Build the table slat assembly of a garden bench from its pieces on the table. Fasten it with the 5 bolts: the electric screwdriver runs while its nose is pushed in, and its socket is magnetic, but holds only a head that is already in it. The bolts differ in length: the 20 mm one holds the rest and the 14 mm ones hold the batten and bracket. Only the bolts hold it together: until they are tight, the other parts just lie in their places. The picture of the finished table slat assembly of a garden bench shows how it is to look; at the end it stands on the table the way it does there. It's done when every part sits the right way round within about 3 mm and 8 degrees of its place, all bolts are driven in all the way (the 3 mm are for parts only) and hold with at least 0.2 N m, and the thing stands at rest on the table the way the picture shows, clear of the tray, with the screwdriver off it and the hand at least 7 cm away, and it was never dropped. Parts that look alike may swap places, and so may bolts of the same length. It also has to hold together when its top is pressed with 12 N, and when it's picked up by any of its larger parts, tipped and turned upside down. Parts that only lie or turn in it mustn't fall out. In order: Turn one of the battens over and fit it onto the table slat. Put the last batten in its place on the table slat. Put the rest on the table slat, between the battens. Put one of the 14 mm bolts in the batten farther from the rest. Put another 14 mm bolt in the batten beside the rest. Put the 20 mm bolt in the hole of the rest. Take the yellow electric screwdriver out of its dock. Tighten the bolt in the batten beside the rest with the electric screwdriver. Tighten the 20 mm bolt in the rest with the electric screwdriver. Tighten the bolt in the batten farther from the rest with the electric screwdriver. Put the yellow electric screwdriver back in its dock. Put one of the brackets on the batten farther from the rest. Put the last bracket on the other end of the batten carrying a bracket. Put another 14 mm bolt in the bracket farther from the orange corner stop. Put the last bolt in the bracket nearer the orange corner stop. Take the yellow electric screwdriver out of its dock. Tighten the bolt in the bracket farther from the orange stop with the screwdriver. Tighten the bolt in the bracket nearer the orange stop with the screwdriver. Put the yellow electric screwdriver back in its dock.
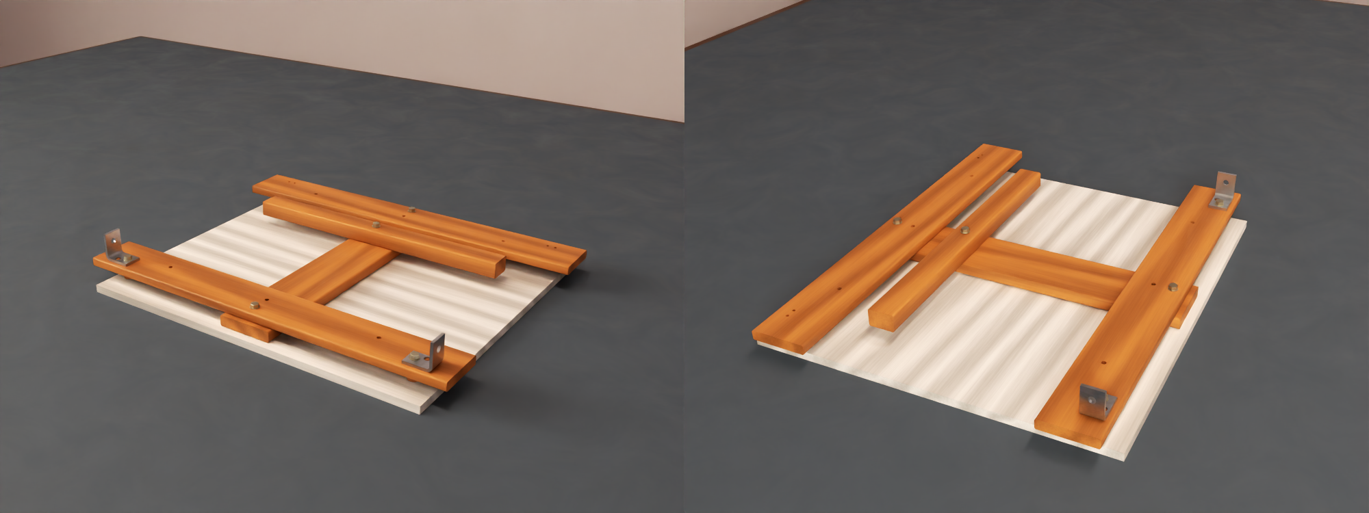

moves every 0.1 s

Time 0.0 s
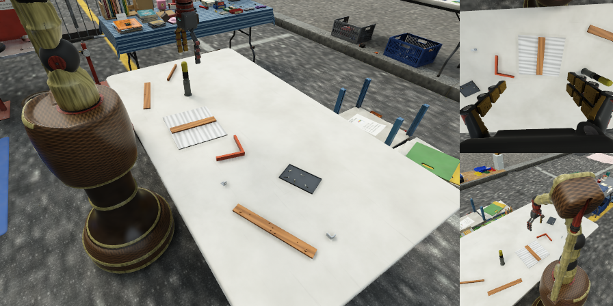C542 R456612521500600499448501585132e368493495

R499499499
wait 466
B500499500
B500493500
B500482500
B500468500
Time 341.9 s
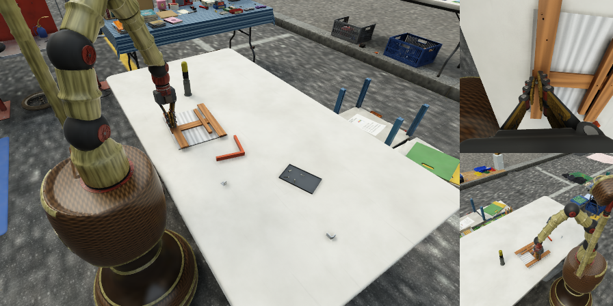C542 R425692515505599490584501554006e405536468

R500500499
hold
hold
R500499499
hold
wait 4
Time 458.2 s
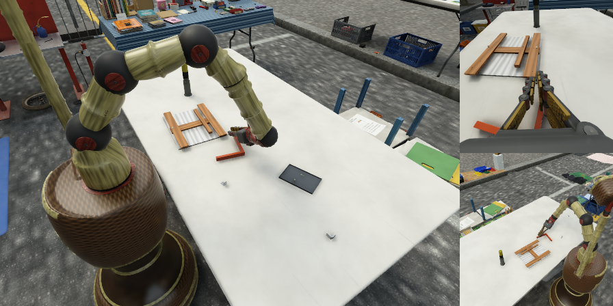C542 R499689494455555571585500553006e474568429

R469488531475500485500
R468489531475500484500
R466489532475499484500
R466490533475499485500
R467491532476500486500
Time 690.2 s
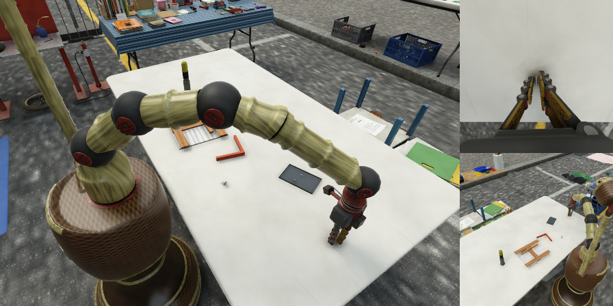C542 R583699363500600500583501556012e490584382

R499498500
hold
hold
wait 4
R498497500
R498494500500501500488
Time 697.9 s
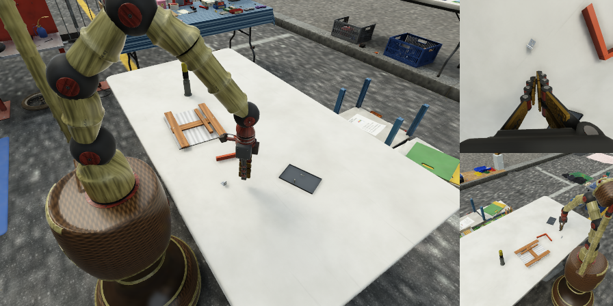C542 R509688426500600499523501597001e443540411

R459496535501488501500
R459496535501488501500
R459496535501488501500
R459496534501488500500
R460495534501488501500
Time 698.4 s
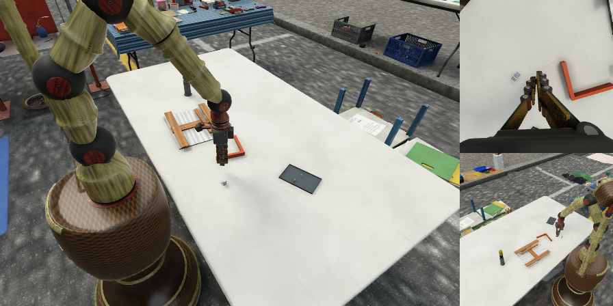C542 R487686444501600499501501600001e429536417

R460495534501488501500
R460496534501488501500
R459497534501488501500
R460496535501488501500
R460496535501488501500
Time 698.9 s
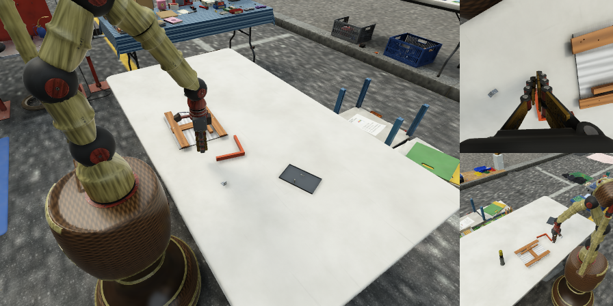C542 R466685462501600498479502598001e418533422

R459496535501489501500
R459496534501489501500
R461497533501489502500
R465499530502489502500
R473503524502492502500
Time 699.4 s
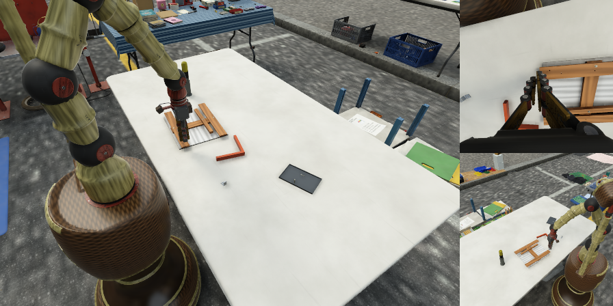C542 R446685479501600499460501592001e410533427

R484509515501495501500
R493511507
R498509502
R499504500
hold
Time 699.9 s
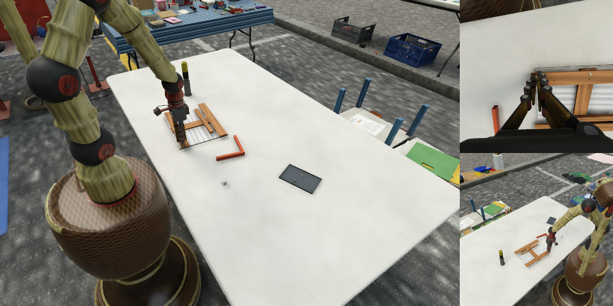C542 R443690482500600499457501590001e411535431

hold
hold
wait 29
R500499499
R501500499
R501501499
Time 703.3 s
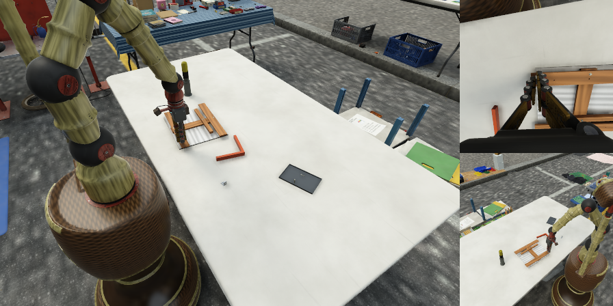C542 R443690482500600499457501590001e412535432

R501502499
R501503499
R500502499
R500501499
R500501499
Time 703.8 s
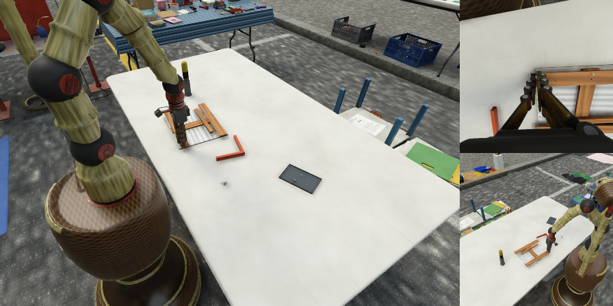C542 R443692482500600499457501590001e413536433

R500502499
R500502499
R500498499
R500498499
hold
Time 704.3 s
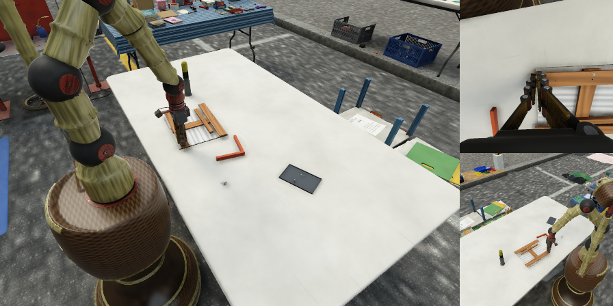C542 R443692482500600499457501590001e413536434

hold
hold
hold
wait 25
R500499499500500500514
R500499499501500500503
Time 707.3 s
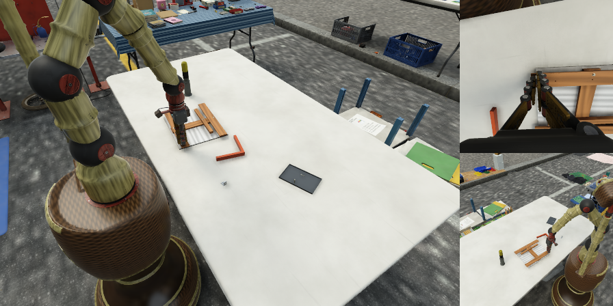C542 R443692482500600499457501590001e413536434

R500498498
R500496498
R499492499500500500515
R499486499
R500482499
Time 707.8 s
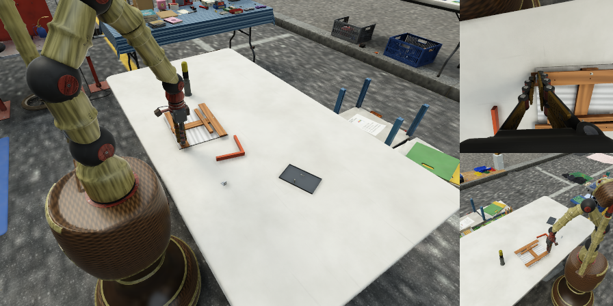C542 R443690482500600500457500590008e411535431

R500483498
R500488498
R500493499
hold
hold
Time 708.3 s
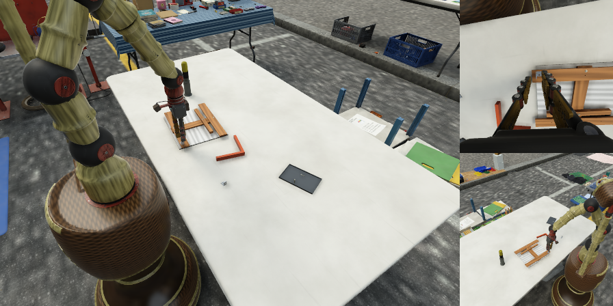C542 R443685482500600500457500590026e409533428

hold
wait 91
R500499498500500500504
R503499495
R508499489500499500500
R516499479500497500500
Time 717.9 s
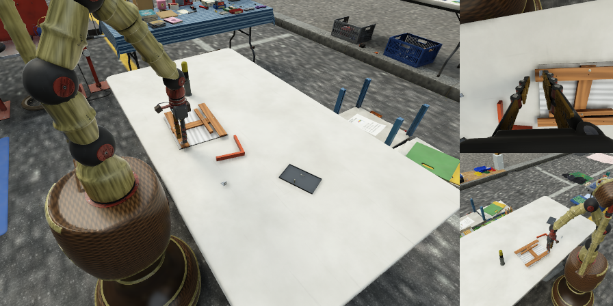C542 R446685479500600500456500590030e410533427

R523499470500496500500
R529499464500495499500
R531500462500494499500
R531499461499494499500
R531499461499495499500
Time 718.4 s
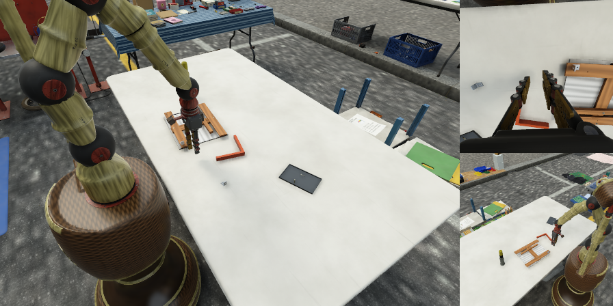C542 R461685461499600500448499585030e414532421

R532498461499495499500
R532499461499495499500
R532499461499495499500
R531499460499494499500
R532499460499494499500
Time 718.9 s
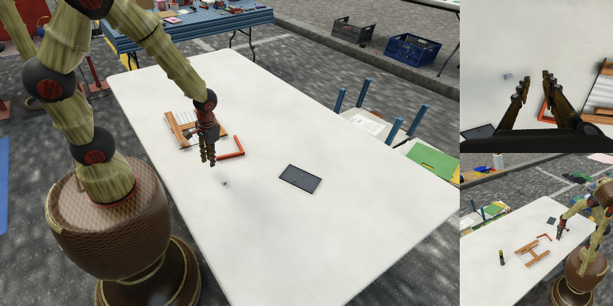C542 R478685441499600501440499580030e421533415

R532500461498495499500
R529502464498495499500
R525504470499496499500
R517509479499497499500
R509513488
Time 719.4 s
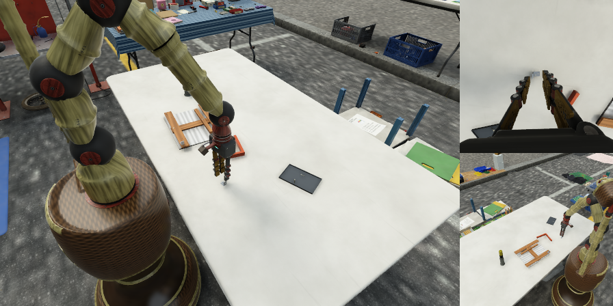C542 R491689426499600500434499575030e430536411

R503512495
R500507499
hold
hold
hold
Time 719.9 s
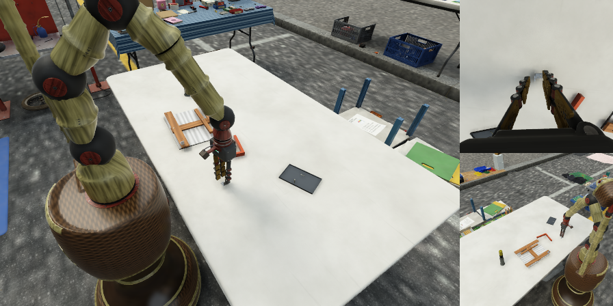C542 R491692426500600499434501575030e433537411

hold
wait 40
R500499500500500500482
R500501499
R500502499
R500503499
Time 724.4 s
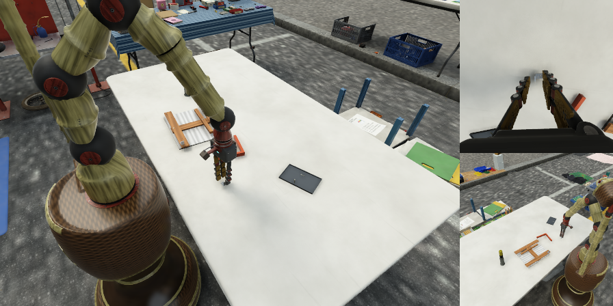C542 R492693426500600499434500575026e434538412

R500503499
R500504499
R500504499
R500504499
R500504499
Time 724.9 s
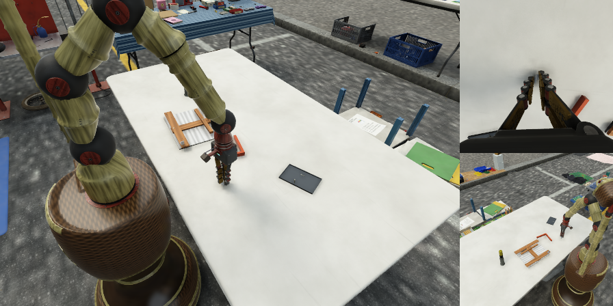C542 R492695426500600499434500575012e436539412

R500504499
R500504499
R500504499
R500504499
R499503499
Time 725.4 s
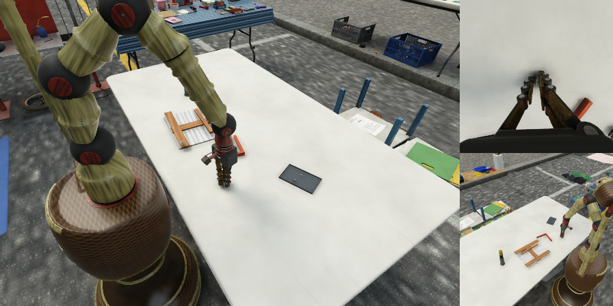C542 R492698425500600499434500575012e439541412

R499502500
R499502500
R500503500
R499499500
hold
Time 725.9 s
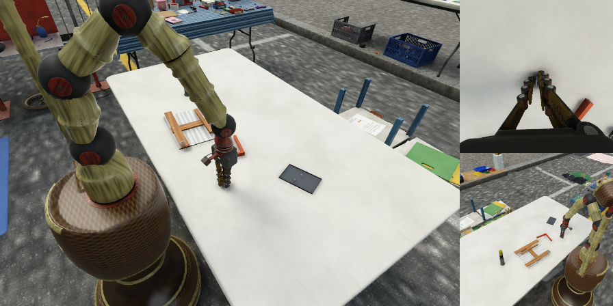C542 R492699425500600500434500575012e439541413

R499499499
hold
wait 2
R500498499
R500496499
R500495500500501500488
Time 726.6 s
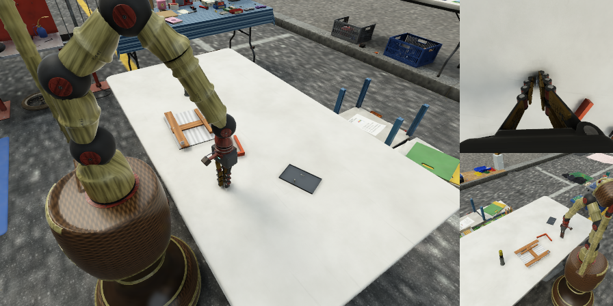C542 R492699425500600499434500575012e439541412

R499496500
hold
hold
hold
hold
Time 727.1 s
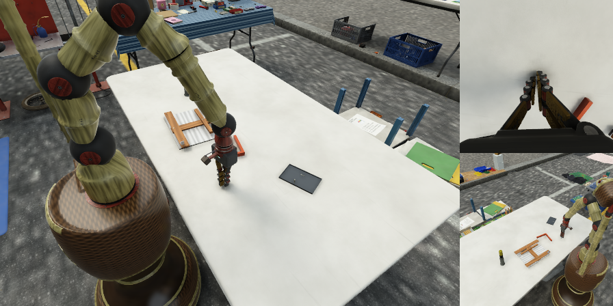C542 R492698425500600499435500576002e439541412

hold
hold
hold
hold
hold
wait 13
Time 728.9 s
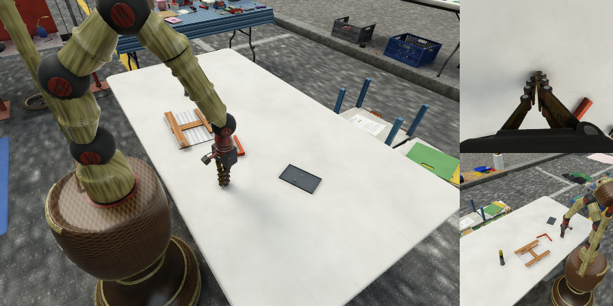C542 R492698425500600499435500576001e439541412

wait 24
R499498500
R499494500
R498491502500498500500
R494487509500494500500
R489485518500488500500
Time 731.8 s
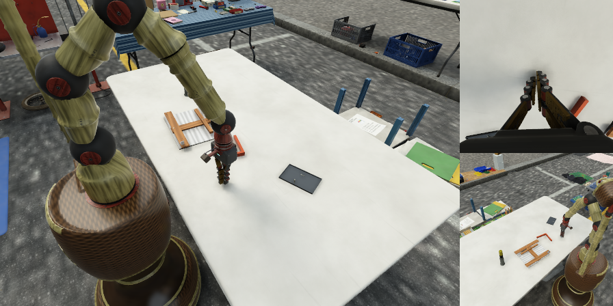C542 R491695427500600499432500573001e436539413

R483487529500481500500
R478491539501475500500
R475493544501471500500
R474493546501470501500
R474493546501470501500
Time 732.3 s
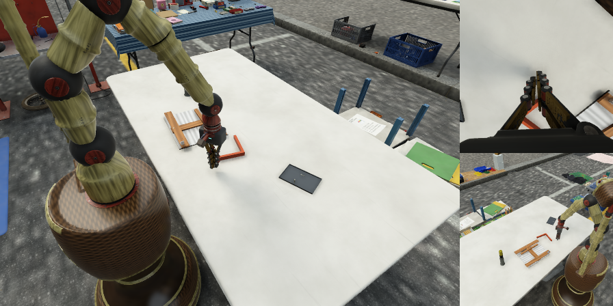C542 R480691447501600499407502537001e427536419

R474493546501470501500
R474493545501470501500
R474493545502470501500
R474493546502470501500
R474493546501470501500
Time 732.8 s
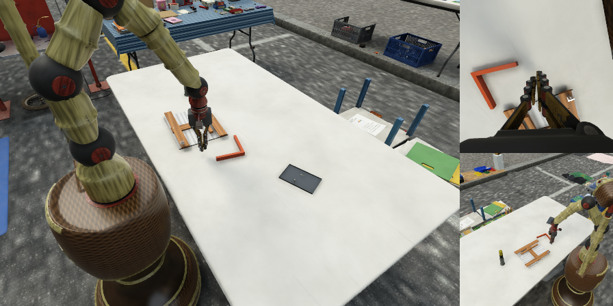C542 R466687471502600499401501484001e420535428

R474493546501471501500
R475494546501471501500
R475494545501470501500
R475493545501470501500
R475492545501470502500
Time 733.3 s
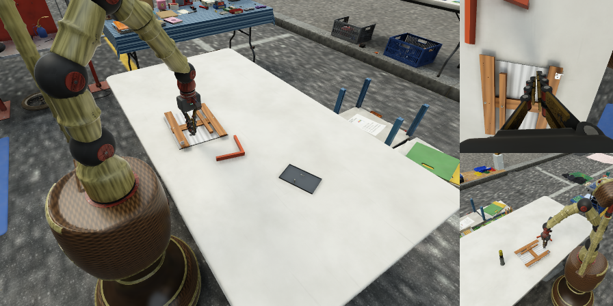C542 R453685495502600499424501435001e416537438

R475493545501470502500
R475493545501470501500
R475494545501470501500
R474495544501470501500
R473496544502470501500
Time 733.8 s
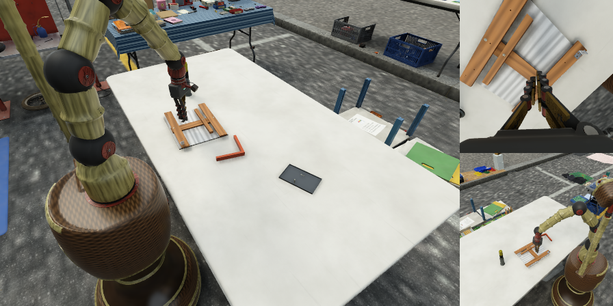C542 R439682518501600499468499405001e412540450

R470497541502471501500
R466499537501471501500
R463501535501470500500
R462502534501470500500
R464504529501474501500
